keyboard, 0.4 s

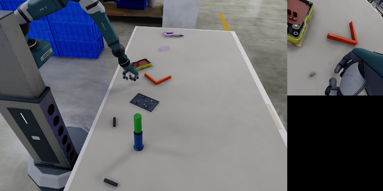R -96 764 1020, -29 96 4, 96 29 4, 7, tips 18 31 106, 18 63 108, 7 43 74. Base. Camera 1551, 0 66 75, 100 0 0

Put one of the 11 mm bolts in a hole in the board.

> d2 s4 k5 q13 l7
